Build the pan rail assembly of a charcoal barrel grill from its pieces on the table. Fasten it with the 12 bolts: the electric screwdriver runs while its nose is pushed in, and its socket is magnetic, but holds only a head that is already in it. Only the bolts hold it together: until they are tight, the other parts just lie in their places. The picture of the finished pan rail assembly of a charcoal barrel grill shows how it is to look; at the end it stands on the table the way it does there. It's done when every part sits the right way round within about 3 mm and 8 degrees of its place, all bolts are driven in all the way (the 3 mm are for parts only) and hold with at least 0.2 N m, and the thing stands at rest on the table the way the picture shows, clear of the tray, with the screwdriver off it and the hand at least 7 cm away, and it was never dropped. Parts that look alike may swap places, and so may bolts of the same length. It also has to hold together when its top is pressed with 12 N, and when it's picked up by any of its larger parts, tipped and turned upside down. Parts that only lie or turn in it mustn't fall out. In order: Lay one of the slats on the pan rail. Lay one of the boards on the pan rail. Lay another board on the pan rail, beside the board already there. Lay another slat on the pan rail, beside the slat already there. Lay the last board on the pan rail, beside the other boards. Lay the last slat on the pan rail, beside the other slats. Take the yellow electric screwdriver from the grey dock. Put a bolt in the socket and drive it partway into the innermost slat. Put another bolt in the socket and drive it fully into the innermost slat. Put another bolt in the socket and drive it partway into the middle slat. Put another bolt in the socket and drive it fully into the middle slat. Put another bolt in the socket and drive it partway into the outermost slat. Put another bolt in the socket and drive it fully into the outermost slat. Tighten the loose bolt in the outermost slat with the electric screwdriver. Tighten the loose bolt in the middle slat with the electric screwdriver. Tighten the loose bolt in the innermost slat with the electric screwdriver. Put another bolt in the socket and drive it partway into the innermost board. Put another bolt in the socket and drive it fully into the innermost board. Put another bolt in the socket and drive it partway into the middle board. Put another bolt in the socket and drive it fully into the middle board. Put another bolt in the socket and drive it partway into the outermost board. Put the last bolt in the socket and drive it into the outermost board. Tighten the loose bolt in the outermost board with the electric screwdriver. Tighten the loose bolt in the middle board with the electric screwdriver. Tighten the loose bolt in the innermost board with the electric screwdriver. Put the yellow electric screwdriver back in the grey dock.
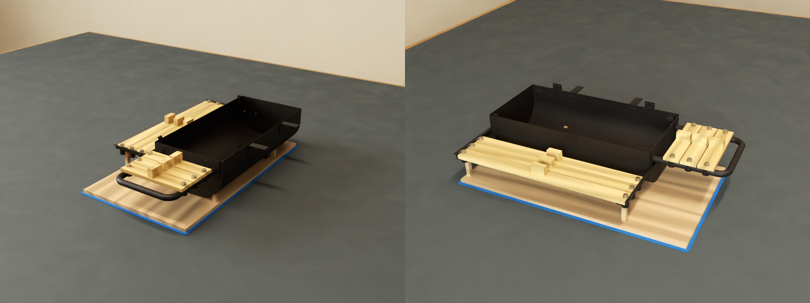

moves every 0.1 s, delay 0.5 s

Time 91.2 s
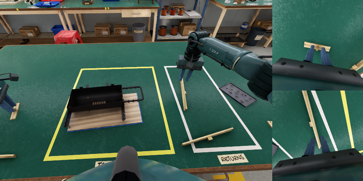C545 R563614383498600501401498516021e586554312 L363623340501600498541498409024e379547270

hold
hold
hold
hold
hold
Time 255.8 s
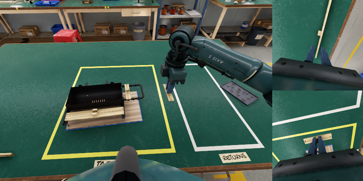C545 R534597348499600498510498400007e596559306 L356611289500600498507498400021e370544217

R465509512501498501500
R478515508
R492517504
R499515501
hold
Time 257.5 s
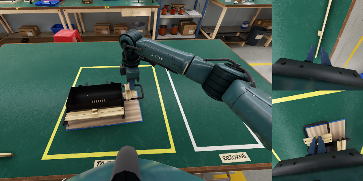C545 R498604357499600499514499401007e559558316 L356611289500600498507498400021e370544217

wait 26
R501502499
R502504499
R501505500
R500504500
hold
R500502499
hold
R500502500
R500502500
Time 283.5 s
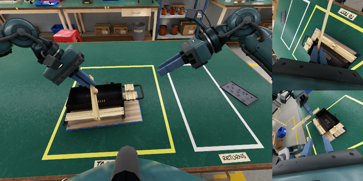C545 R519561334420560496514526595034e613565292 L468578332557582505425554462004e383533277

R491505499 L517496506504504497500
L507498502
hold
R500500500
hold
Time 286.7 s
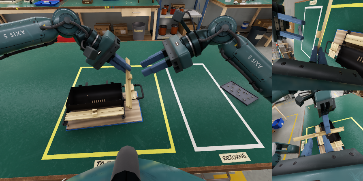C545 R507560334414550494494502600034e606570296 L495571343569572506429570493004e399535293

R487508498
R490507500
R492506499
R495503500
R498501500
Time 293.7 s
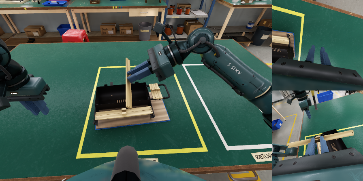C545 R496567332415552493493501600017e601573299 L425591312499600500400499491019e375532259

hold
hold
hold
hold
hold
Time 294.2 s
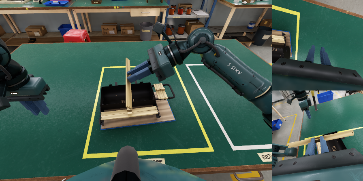C545 R496567332415552493493501600017e600573299 L425590312498600500400499491019e374532258

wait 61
R500501500501499499500 L497500499500499500504
R499502499502497498500 L490500496500496500500
R499505498504495497500 L479500493500491500497
R499507497507492494500 L466500489500485500500
R499510496510488492500 L457499487500481500500
R498513495512485490500 L451498485500480500500
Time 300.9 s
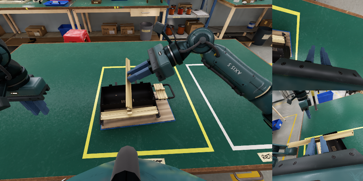C545 R496567332415552493493501600017e600573299 L425591312498600500400499490019e374532258

R498515495514483488500 L450498485500479500500
R499516495514482488500 L450498484500479500500
R499516494514481488500 L450499484499478500500
R500516494513480488500 L450499484499478501500
R500516495512479488500 L450500483500479501500
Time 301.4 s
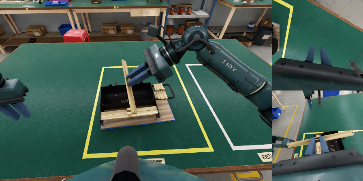C545 R496571331421561488478490597017e598571301 L410590307499600500405499468020e370536246

R500516496511478489500 L451500484500479501500
R499515495510477489500 L450500484500479500500e503509481
R499515495508477489500 L450501485500479500500
R499515495507477489500 L449502485500479500500
R500514496507476490500 L450501484499478501500
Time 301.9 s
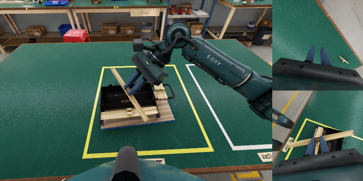C545 R495579327441579482444476579017e591567307 L385589298499600499425499434020e369541227

R501514496505475490500 L450500483500478501500
R501514496504475490500 L451499483500479501500e501503497
R501513495503476491500e480490506 L450501485500479501500
R500513495502477491500e483483506 L450505491500478500500
R500513496502480492500e485478506 L451510498500477500500
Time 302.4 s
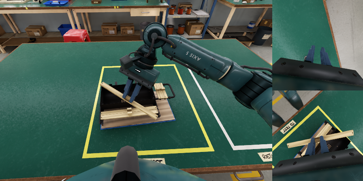C545 R495587325467591477413479545017e581562312 L359589290500600499455499411020e370544217

R500515498502484494500e488484505 L455516508500478501500
R501516499501488496500 L461520514500480501500
R501517499500493497500 L471523514500485501500
R500517500500497499500 L481525511500491501500
R499518500500499500500 L490528506500496501500
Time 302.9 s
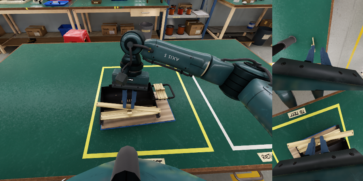C545 R496595322493596474400494502017e570557315 L333591282501600499493499400020e370544217

R500517500 L496527504500498501500
R500513500 L499523502
R500508499 L500516501
R500504499 L500508500
hold
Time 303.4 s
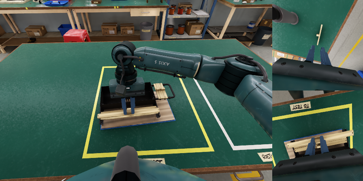C545 R496603322502597475401499486017e566554316 L318602287501600498520498402020e369540233

hold
hold
hold
hold
hold
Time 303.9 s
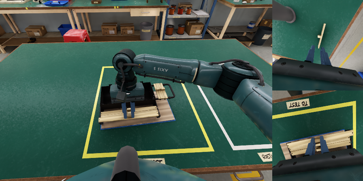C545 R496608321502597475401499486017e566557316 L317611288500600498521498402020e369541237

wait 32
R502501500
R503503500
R503504500
R503503500
R502503500
R501504500
hold
R500500500
hold
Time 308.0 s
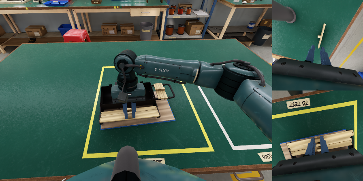C545 R497609321502597475401499486017e567558315 L317611288500600498521498402020e369541237

R501499499
hold
R500500500
hold
hold
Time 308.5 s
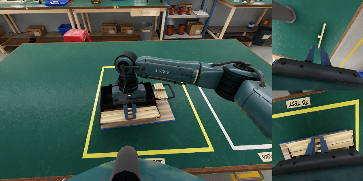C545 R497610321503597475401499486017e567558315 L317611288500600498521498402020e369541237

hold
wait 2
R500501499
hold
R500501499
R500502500
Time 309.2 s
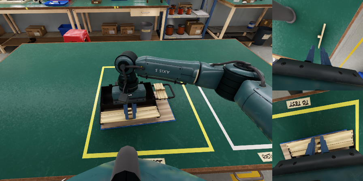C545 R497610321502597475401499486017e567558315 L317611288500600498521498402020e369541237

R500503500
hold
R500502500
R500503500
R500500500500500500500
hold
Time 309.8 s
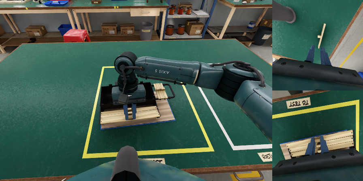C545 R497610321503597475401500486017e567558315 L317611288500600498521498402020e369541237

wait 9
R500501501500500501500
hold
R500502501
R500503501
R500500500500500500500
hold
hold
hold
hold
hold
hold
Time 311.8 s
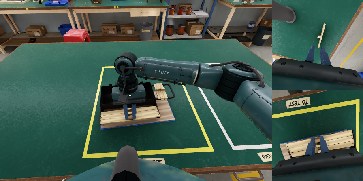C545 R497611321503597475401499487017e567558315 L317611288500600498521499402020e369541237

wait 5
R500501501
hold
R499502501
R499503500
R500503500
R501503500
hold
R500500500500500500500
hold
hold
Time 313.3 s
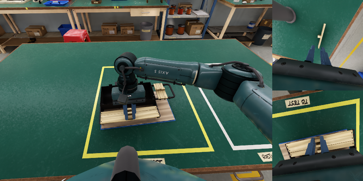C545 R497611322503597475401499487017e566559315 L317611288500600498521498402020e369541237

hold
hold
hold
hold
hold
hold
hold
R501500500
R501500500500499500500
R502500500
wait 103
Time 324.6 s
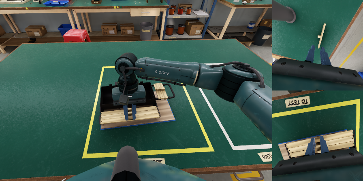C545 R497611322502597475401499486017e567559315 L317611288500600498521498402020e369541237

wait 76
R502501500500500499514
R502501500500500499510
R501500500
hold
hold
R500494500
R501485500
R509479500501500501500
R521478500502500501500
R534482500503500500500
R544486499504500500500
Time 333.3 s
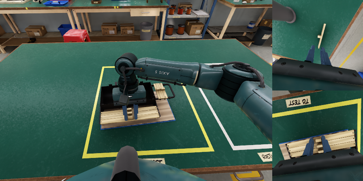C545 R497611322503597475401499486027e567559315 L317611288500600498521498402020e369541237

R549489500505500500500
R551490501505500501500
R551491500505500501500
R552491499505500500500
R551491499505500500500 L499504498
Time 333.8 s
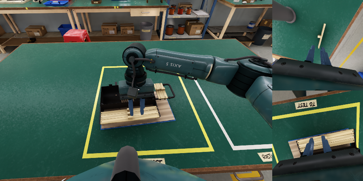C545 R505602322502597478401499486027e576554315 L317611288500600498521498402020e369541237

R551491500505500500500 L498510496
R551491500505500500500 L498515494
R552490500505500500500 L498518495500499500500
R550490500504500500500 L498518496
R546491500504500500500 L499515498
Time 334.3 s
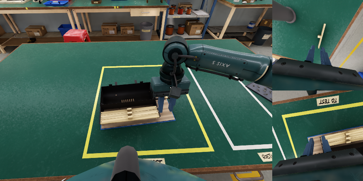C545 R531597322500599487401499486027e601551306 L317611288500600498521498402020e369541237

R536493500503500501500 L500512499
R525495500502500500500 L500510499
R513497501501500500500 L500508500
R505498501
hold
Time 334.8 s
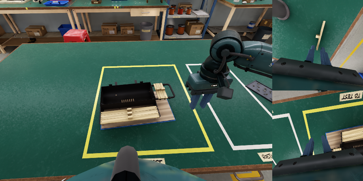C545 R558592322499600496401499486027e622547287 L316618286500600498522498403020e369543238

L500499500500500500480
hold
hold
hold
hold
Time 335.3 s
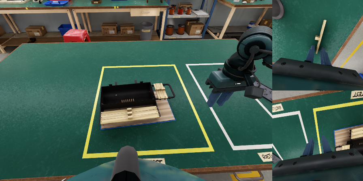C545 R570590322498600500401498486027e628545278 L316623286500600498522498403020e369543240

hold
hold
hold
hold
hold
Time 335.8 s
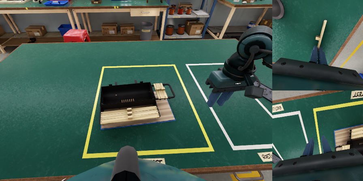C545 R570590322498600500401498486027e628545278 L316623286500600498522498403004e369543240

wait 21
R500500500500500500497
R498499500500504500500 L500493499
R496498500500510501500 L500484499
R492495501499519503500 L500473500
R489494502498527504500 L502465501
R486492503498533505500e497496506 L511463504500503499500
R484491503497536506500 L523466506501506497500
R484491503496537506500 L536474510501510495500
R484492503496537505500 L545484514502512494500
R484492503495538505500 L551490517502514494500
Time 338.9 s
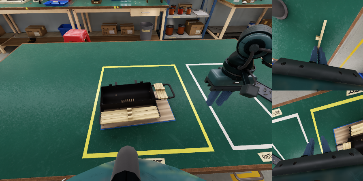C545 R568589323497600500400497500024e628545279 L316616285500600499522499403004e369542237

R484491504494538506500 L553491517502514493500
R484491504493538506500 L554492516502514493500
R484491504492537505500 L554493515502514493500
R483491503491537505500 L553493515502514493500
R483490503491537505500e496495506 L552491516503514492500
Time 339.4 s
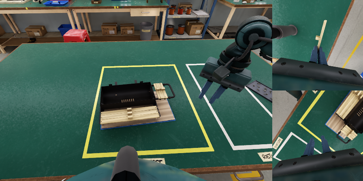C545 R559584324487599499420491559024e626544282 L329601290505600500510500400004e369541228

R484490503490536505500 L552491517503514493500
R484490503489536505500 L552492516504513493500
R483491504488536506500 L553492516504513493500
R484490504488536505500 L552490516504513493500
R484490503487535505500 L553490515504514494500
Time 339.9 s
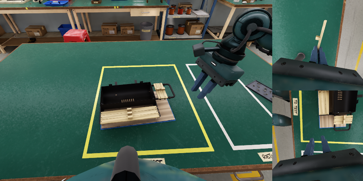C545 R551579326477597497476497597024e624544285 L356596298516599501485504401004e369541225

R484490503486535505500 L553491514505513494500
R484490503485535505500e497494504 L554491515505513494500
R484490502484535505500 L554490515505513493500
R484490502483534505500 L553490515506513493500
R484491502482534505500 L551491515506513494500
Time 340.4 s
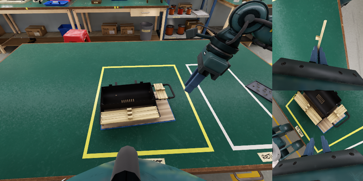C545 R542575329467594496539518590024e621542289 L383592306528596503462513408004e369540230

R484490503482533505500 L550490515506512494500e505494526
R483490504481533505500 L550490515507512494500
R484490504481533504500 L551489515507512494500e508492528
R484491503480532504500 L552490516507512494500
R484490503479532505500 L552488516508512494500e512493532
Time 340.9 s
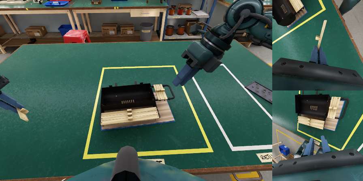C545 R534571330456590494580542543024e619542291 L411589314538592503444526422004e369540240

R484490503478531505500 L552489515508512494500
R484490503477531505500e495494504 L552489514508512494500
R484490503477530504500 L552490515508511494500e518496532
R484490503476530504500 L552490515509511493500
R484489503476529504500 L552488515509511494500
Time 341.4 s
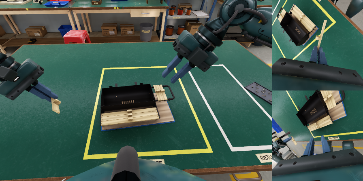C545 R527567332446584493582551476024e617541294 L437584323548588504432541439004e373538255

R484490504476528504500 L551490514509511494500
R484491503476527505500 L550491513509511494500
R484496503480522504500 L549490513509510494500e526499528
R483504502486515503500 L547490513508509494500
R483509501493508501500 L537492511507508495500
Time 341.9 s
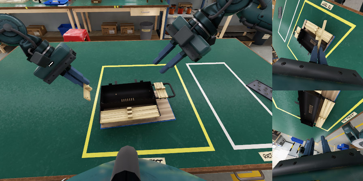C545 R519558333436577492550533420024e614534296 L464575331558581506426555462004e381531273

R486512500 L524495508505506497500
R491508499500501500500 L512497505
hold
hold
hold
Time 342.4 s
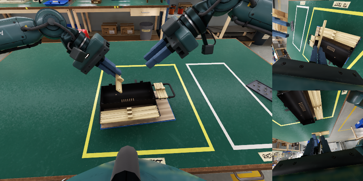C545 R510556334429570493510500401024e610533299 L490570338567574506427567486004e394532289

hold
hold
hold
hold
hold
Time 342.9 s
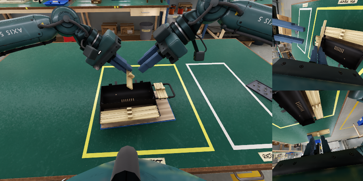C545 R506560334428570494507498400024e609534301 L496569341569572505428569492004e399533293

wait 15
R499502500
R495506498
R490510497
R488513497
R488513497
R489511497
R492509498
R493508500
R495506500
